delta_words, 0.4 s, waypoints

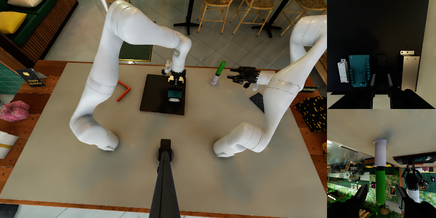R 440 659 585, -79 34 51, -54 0 -84, 60. L 84 733 565, 1 100 0, 12 0 99, 22. Camera 805, 0 89 45, 100 0 0

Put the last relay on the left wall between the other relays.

R down 1 L down 2 tipaway 0 close 22
